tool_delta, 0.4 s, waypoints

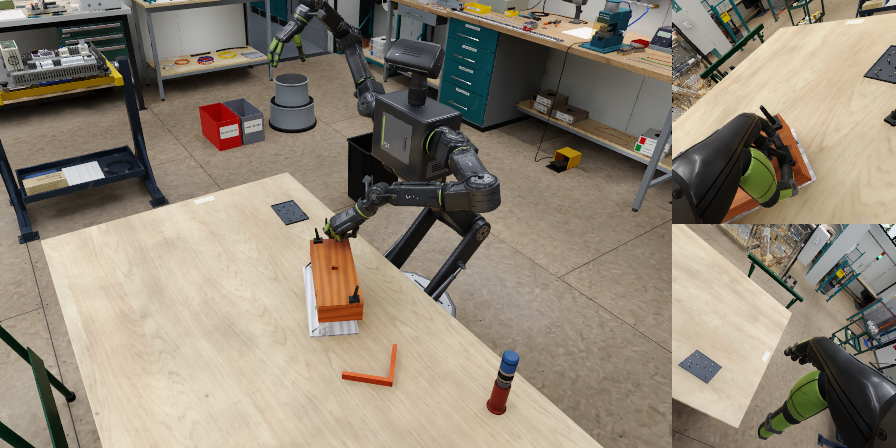R -159 582 1897, 0 100 0, -84 0 -54, 96, tips 15 -12 123, 21 106 124, 4 106 125, -13 107 122, -28 104 102. L 33 980 1360, -2 98 18, 99 0 12, 13, tips 17 -27 107, 17 -66 108, 7 -45 63, -10 -43 56, -21 -42 50. Base. Camera 1103, 1 56 83, 100 -2 0

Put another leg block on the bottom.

R500500500 L496500510501500501487t500495497i501508497m500500500r500500500l500501500
